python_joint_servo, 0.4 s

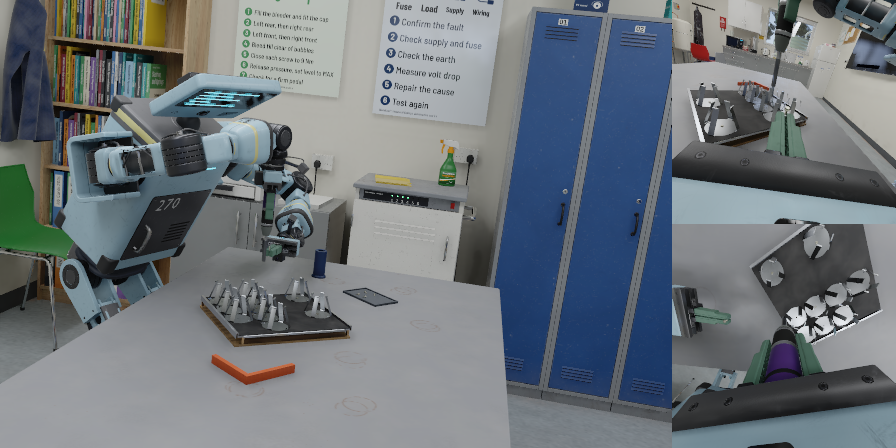R joints 133 18 -85 102 -75 97 48, 439 -28 268, 1 0 -100, 61 -80 0, 33. L joints 74 67 -87 125 23 23 -152, 375 103 123, 25 -97 1, -97 -25 0, 2. Torso joints 381. Base. Camera 1483 -1687 649, -44 88 -20, 88 47 11
right.servo_j([2.318, 0.322, -1.481, 1.781, -1.308, 1.687, 0.833])
right.gripper.move(0.033)
left.servo_j([1.299, 1.176, -1.524, 2.187, 0.396, 0.399, -2.658])
left.gripper.move(0.002)
torso.move(0.381)
base.move(0.000, 0.000, 0.000)

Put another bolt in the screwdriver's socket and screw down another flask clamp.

right.servo_j([2.390, 0.090, -1.467, 1.686, -1.248, 1.664, 1.253])
right.gripper.move(0.000)
left.servo_j([1.300, 1.177, -1.525, 2.186, 0.395, 0.400, -2.657])
left.gripper.move(0.000)
